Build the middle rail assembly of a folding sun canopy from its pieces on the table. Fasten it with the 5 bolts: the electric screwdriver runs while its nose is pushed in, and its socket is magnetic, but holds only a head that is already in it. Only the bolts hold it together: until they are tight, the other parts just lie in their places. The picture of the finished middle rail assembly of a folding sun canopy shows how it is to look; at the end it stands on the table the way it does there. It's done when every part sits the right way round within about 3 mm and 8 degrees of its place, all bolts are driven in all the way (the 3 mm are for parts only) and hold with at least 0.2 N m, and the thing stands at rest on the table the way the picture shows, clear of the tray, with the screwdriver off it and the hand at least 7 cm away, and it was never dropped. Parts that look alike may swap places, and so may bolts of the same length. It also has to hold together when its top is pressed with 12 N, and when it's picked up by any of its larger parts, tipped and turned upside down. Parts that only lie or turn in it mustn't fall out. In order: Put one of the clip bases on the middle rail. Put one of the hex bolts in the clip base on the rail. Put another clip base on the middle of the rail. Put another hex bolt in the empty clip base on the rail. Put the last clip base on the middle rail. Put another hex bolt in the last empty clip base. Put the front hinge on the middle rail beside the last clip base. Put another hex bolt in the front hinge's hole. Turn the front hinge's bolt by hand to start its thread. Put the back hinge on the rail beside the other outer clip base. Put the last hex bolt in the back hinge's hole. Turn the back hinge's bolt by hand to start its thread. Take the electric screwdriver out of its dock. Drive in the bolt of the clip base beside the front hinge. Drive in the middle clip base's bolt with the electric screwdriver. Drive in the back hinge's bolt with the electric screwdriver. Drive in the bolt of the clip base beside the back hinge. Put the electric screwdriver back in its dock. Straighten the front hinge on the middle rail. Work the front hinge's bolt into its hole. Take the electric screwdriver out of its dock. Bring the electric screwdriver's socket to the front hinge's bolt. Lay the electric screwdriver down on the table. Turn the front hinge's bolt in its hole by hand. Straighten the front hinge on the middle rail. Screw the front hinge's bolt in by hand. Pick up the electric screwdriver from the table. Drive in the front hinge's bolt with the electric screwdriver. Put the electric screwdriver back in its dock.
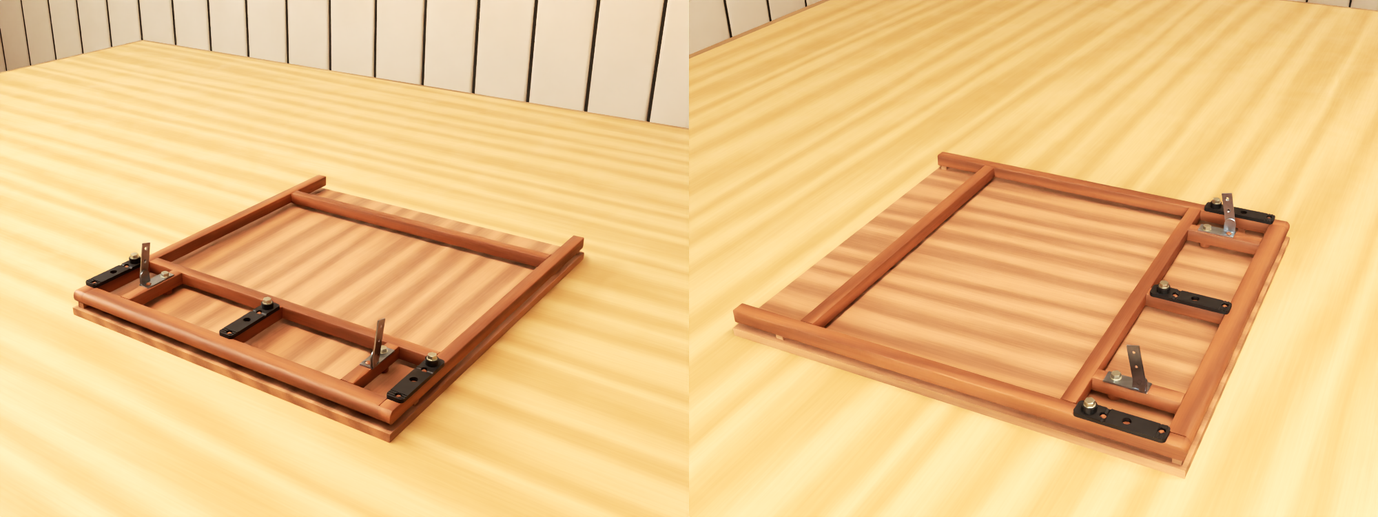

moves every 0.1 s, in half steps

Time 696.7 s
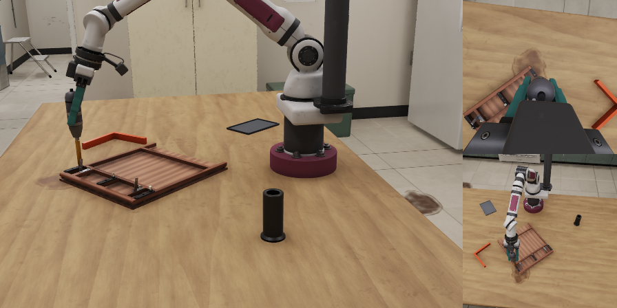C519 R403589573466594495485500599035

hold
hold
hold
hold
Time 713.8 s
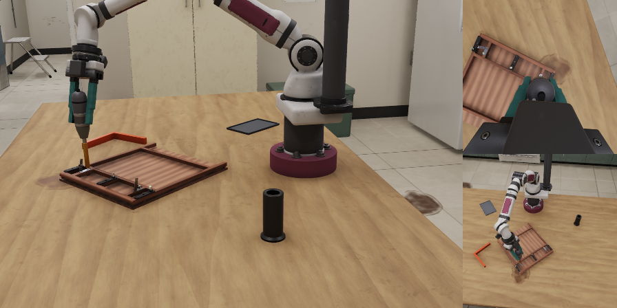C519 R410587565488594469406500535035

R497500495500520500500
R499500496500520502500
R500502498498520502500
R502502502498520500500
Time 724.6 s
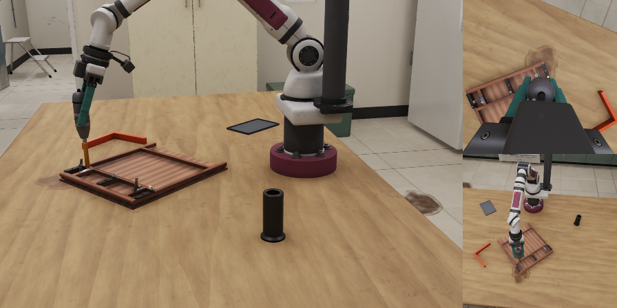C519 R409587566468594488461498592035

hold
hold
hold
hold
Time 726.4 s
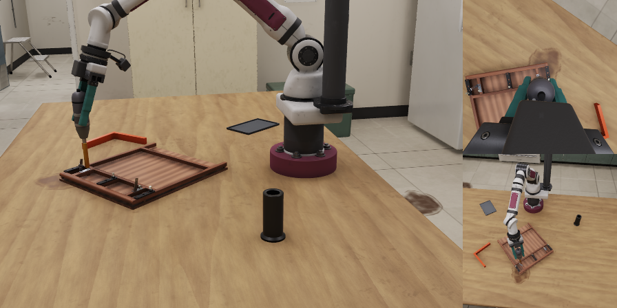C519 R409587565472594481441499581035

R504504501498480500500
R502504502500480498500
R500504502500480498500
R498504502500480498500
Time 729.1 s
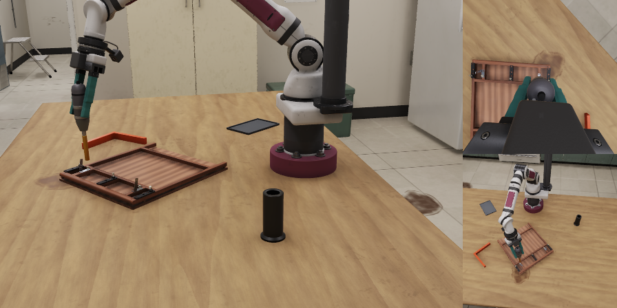C519 R410582565477594475425499567035

R500482500
hold
R500496500
hold
hold
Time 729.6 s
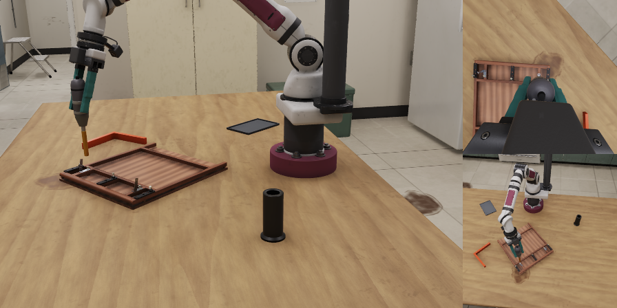C519 R410580565477594475425499567035

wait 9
R500504502
R500512502
R500518500
R498518500
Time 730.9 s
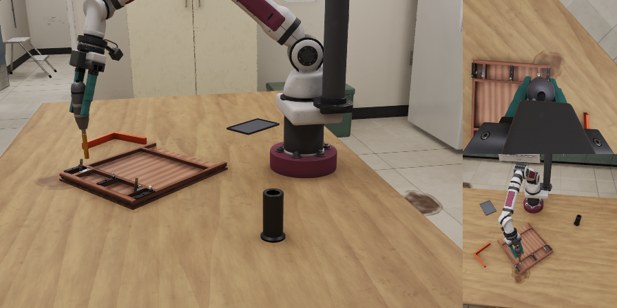C519 R409582566477594475425499567035

R498516498
R498514498
R498510498
R500506500
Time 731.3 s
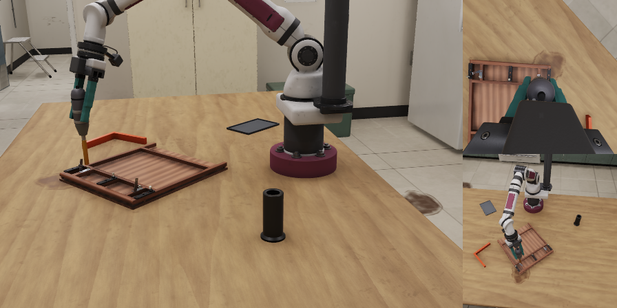C519 R409586565477594475425499567035

R500504500
R502504500
hold
R500500500
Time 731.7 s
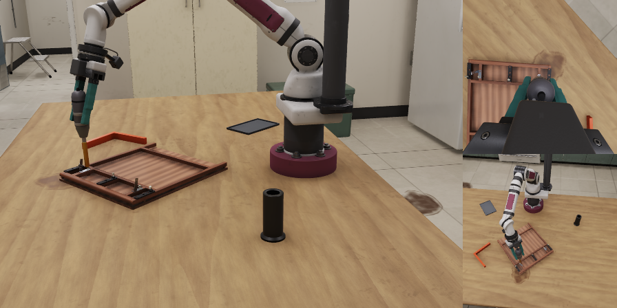C519 R409587565477594475425499567035

R500500500
R500502500
hold
hold
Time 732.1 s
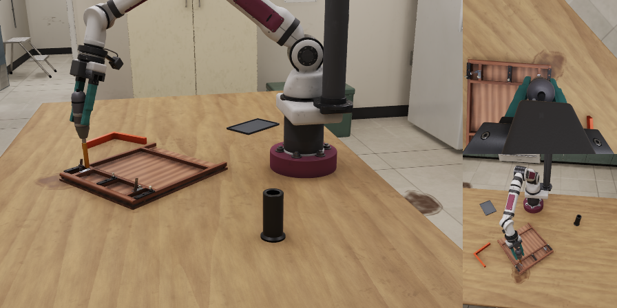C519 R409587565477594475425499567035

R500500500
hold
R502500498
R504502499
R504502501
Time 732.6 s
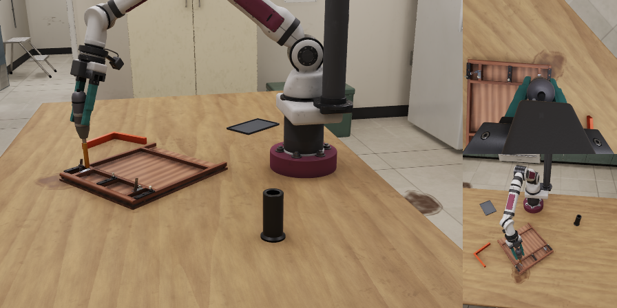C519 R409587565476594475425499567035

R501502504
R499502504
R498502502
R497502497
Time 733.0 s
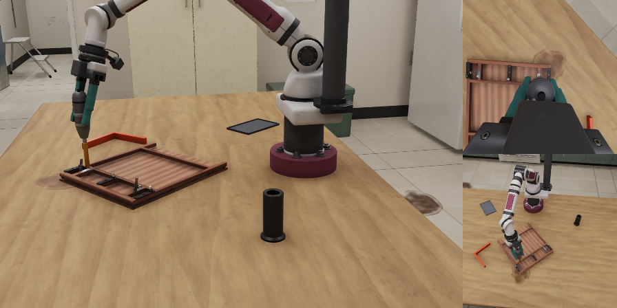C519 R409587566477594475425499567035

hold
R499502494
R503502497
hold
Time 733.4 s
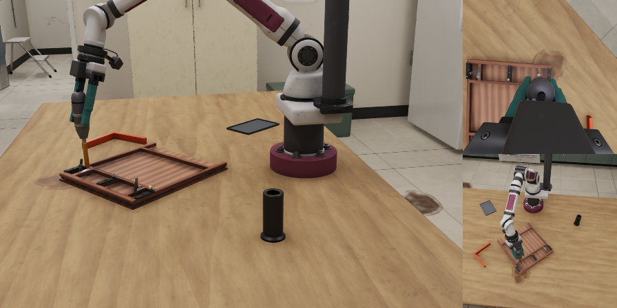C519 R409587565477594476425499567035

R500504500
hold
hold
hold
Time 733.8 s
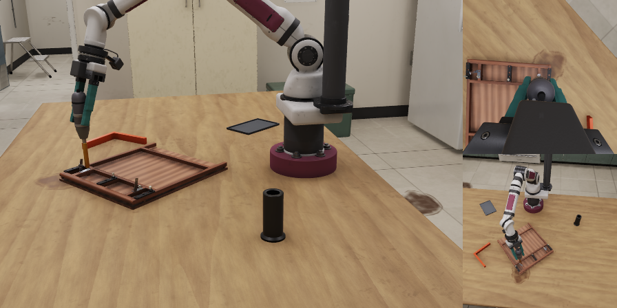C519 R409588565477594476425499567035

hold
hold
hold
hold
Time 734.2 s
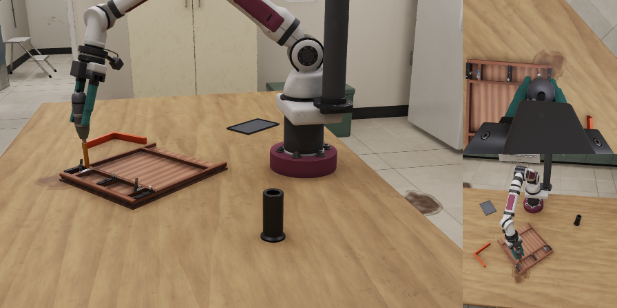C519 R409588565477594476425499567035

hold
hold
hold
hold
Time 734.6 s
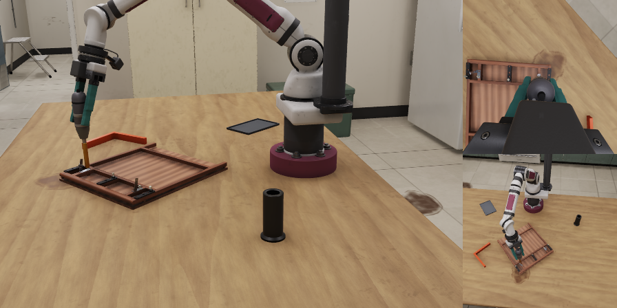C519 R409588565477594476425499567035

hold
hold
hold
R500502500498492500500
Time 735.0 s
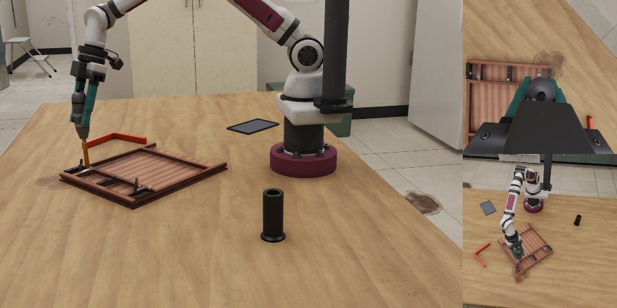C519 R409587565477594476425499566035

R500500502498484500500
R500502500500482500500
R501502496500480500500
R501502494500480500500
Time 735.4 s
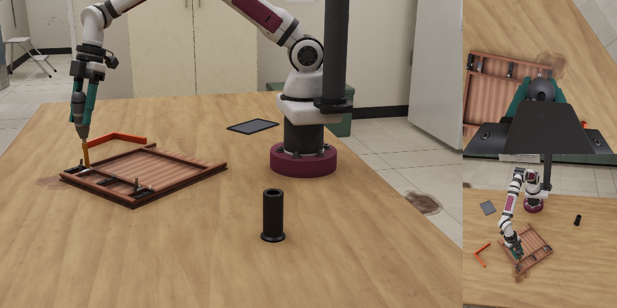C519 R409587565481594473417499555035

R503502497498480500500
R504502499498480500500
R506502501498480500500
R504502501498480500500
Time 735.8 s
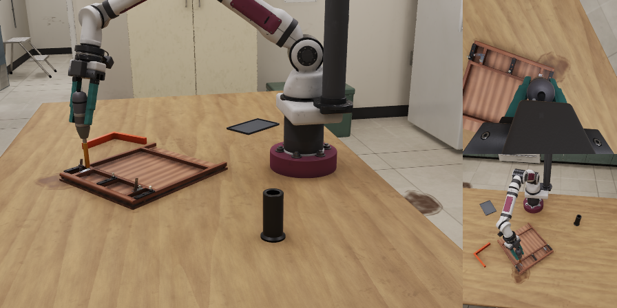C519 R410587565484594470410499543035

R500502500498480498500
R498504500498480498500
R498504500498480500500
R500504498498488500500
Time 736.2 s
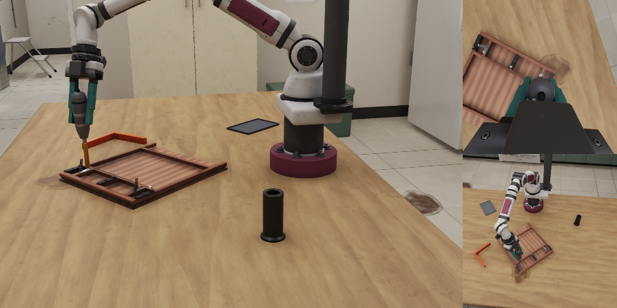C519 R410588565490594469405500530035

hold
hold
hold
hold
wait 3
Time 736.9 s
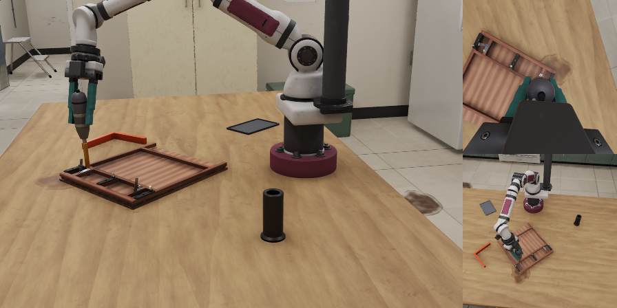C519 R410588565490595469404500529035

hold
hold
hold
hold
hold
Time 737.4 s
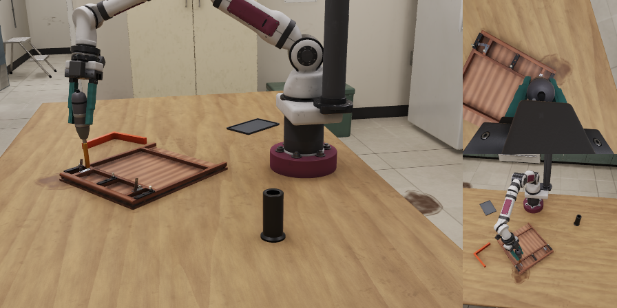C519 R410588565490595469404500529035

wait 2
R500502498498502500500
R498500498498510502500
R496498499498518502500
R495498497498520500500
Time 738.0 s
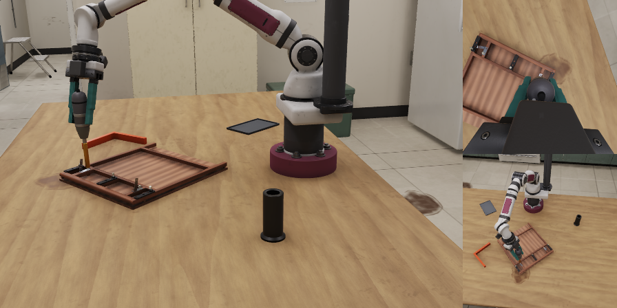C519 R410588565488594469406500535035

R497500495498520502500
R499500496498520502500
R501500496498522502500
R500500498496522501500
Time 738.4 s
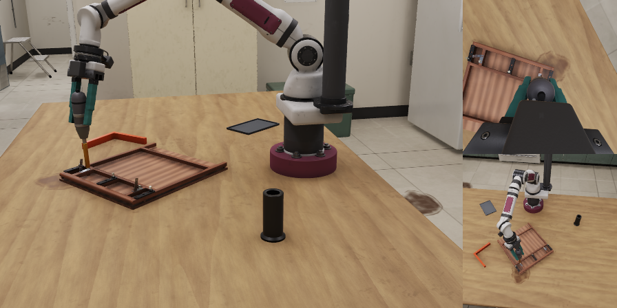C519 R410588565483595473413499549035

R500500500496520501500
R500500502496520499500
R498500502498520500500
R496500499498520500500
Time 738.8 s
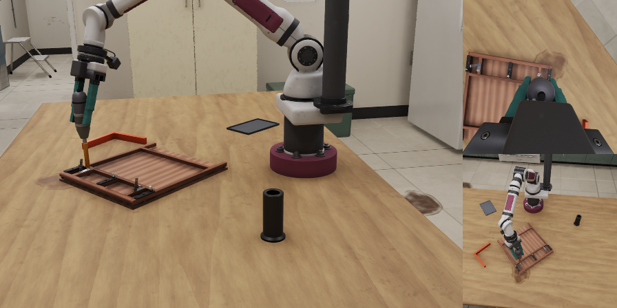C519 R409588565479594474421499561035

R496500499498518500500
R498502498
hold
hold
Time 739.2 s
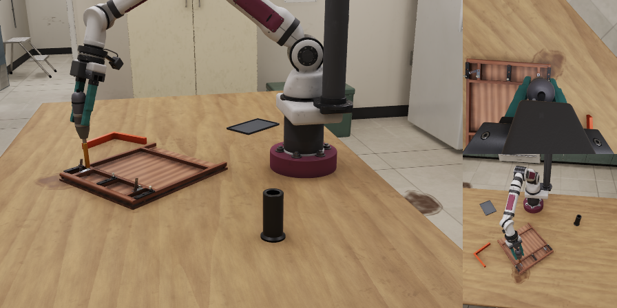C519 R409588565477594476426499567035

hold
hold
hold
hold
hold
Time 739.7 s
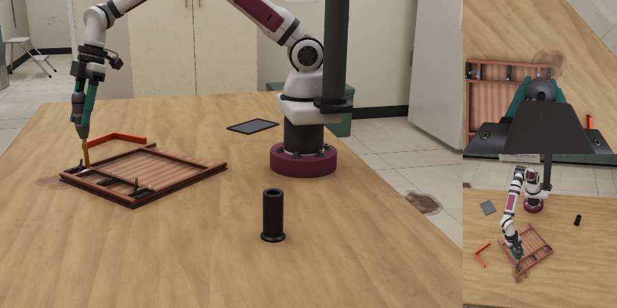C519 R409588565477594476426499567035

hold
hold
hold
hold
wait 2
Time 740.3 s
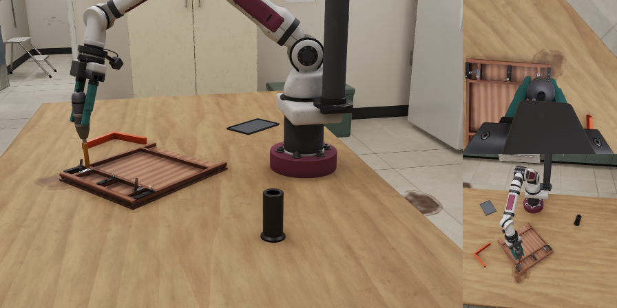C519 R409588565477594476426499567035

hold
hold
R500498498
R500492498
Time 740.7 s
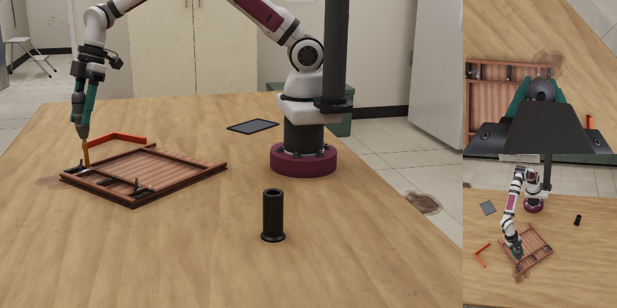C519 R409588565477594476426499567035

R500482498
R502472500500500500500
R502466502
R502468500
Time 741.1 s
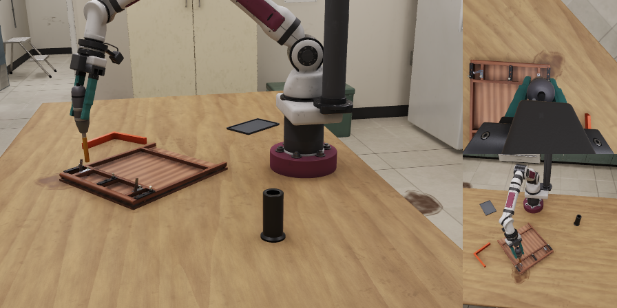C519 R410583565477594476426499567035

R502474500
R502484500
hold
hold
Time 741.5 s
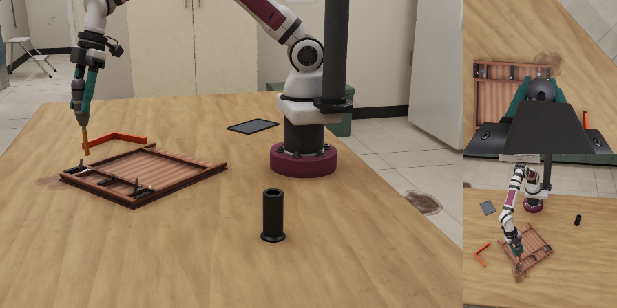C519 R410580565477594476426499567035

R500498500
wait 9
R500500500
R498508498
R498516498
R498520498
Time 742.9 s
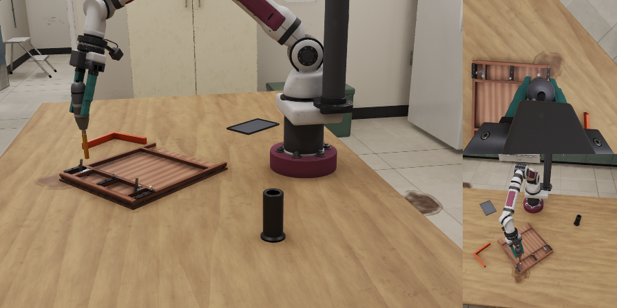C519 R410582565477594476426499567035

R498518498
R498516500
R498514500
R500510500
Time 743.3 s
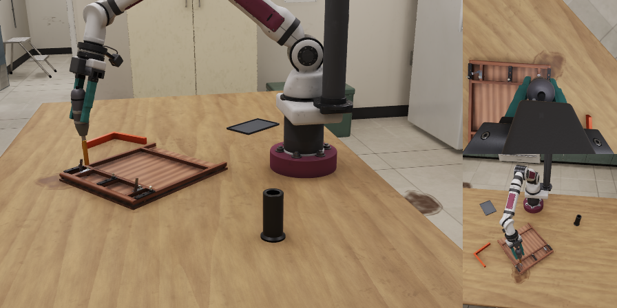C519 R409586565477594476426499567035

R500504500
R500502500
R500502500
R502502500
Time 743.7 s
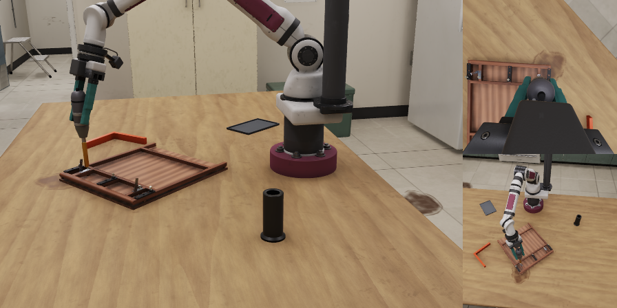C519 R409587565477594476426499567035

hold
R500500500
hold
hold
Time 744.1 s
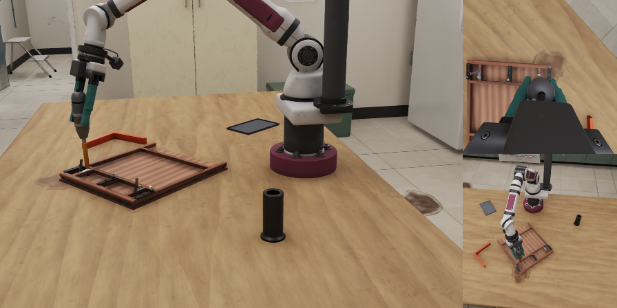C519 R409587565477594476426499567035

R500500500
hold
R500500498
R502500498
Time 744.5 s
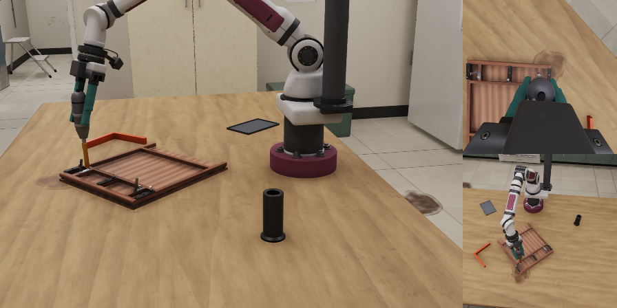C519 R409587564477594476426499567035

hold
R502502502
R499502504
hold
